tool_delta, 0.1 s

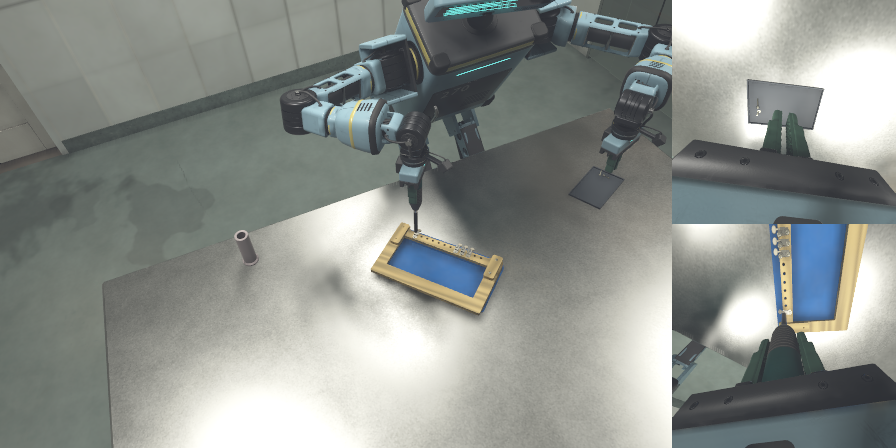R 86 1015 973, 1 100 -1, -36 0 -93, 36. L 644 1100 1096, 0 100 0, -77 0 -63, 8. Base. Camera 1197, -9 75 66, 99 12 0

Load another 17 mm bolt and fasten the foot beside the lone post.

R500499499500500500464 L492484512500504492501 B500500500
